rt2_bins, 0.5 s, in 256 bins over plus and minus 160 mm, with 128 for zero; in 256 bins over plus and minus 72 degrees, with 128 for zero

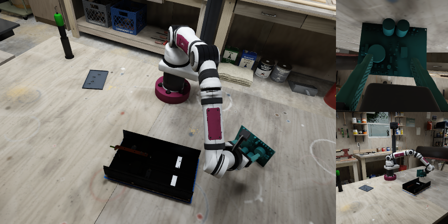R 259 369 846, -76 43 -49, -50 -87 1, 61. Camera 760 214 1432, -67 -20 -72, -36 93 8

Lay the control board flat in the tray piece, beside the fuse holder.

0 128 128 93 128 128 128 60
